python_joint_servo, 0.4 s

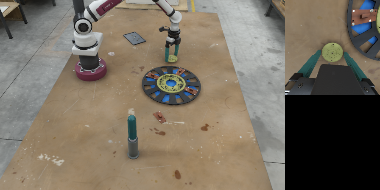R joints -21 53 83 -14 51 44, 445 167 781, 0 0 -100, -60 -80 0, 80. Camera 385 -996 1563, -7 72 -69, 100 10 0
arm.servo_j([-0.362, 0.932, 1.443, -0.240, 0.891, 0.772])
arm.gripper.move(0.080)

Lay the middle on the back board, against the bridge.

arm.servo_j([-0.362, 0.949, 1.444, -0.233, 0.867, 0.780])
